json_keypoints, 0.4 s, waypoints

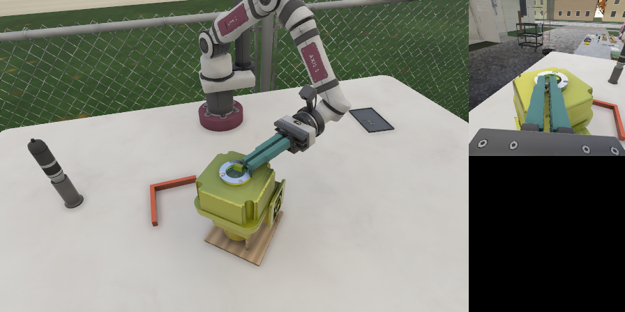R 501 -20 217, 40 -91 -14, -92 -39 -7, 6. Camera 866 -125 561, -74 15 -65, 22 97 -4
{"arm": {"points": [452.8, 88.2, 233.3, 512.8, -15.3, 217.8, 489.0, -25.6, 215.9]}}

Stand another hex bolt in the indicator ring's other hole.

{"arm": {"points": [453.0, 88.3, 234.6, 519.3, -12.5, 218.8, 482.6, -28.3, 216.4]}}
